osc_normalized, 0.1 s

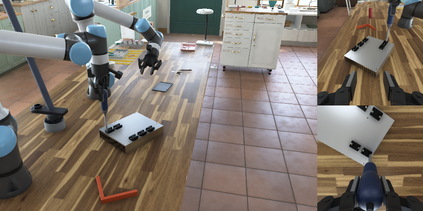R 307 -55 245, 1 -1 -100, 0 -100 1, 34. L 411 306 233, 1 -90 -44, -100 -1 -1, 44. Camera 802 -1122 781, -20 87 -46, 97 22 0

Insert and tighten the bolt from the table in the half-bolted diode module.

[0.002, 0.002, -0.003, 0.000, 0.000, 0.000, 0.43, 0.000, 0.000, 0.000, 0.000, 0.000, 0.000, -0.04]
